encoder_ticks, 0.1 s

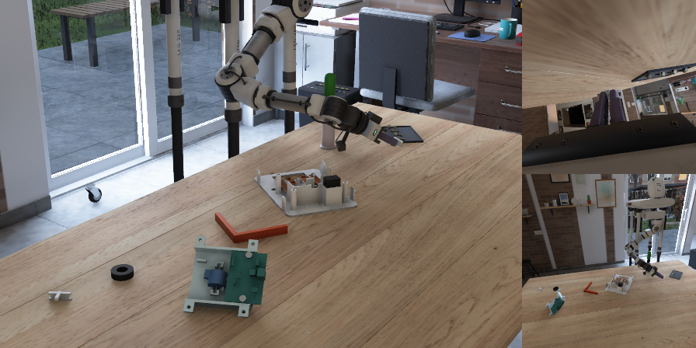R joints 98 55 -98 101 108 -60 111, 690 -123 48, 43 74 -52, -86 50 1, 6. Torso joints 672. Base. Camera 1671 -1985 779, -57 73 -37, 79 62 0
3162,2677,937,3200,3272,1362,3311,6,672,0,0,2048

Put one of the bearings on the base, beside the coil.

3141,2737,962,3207,3267,1342,3359,0,672,0,0,2048
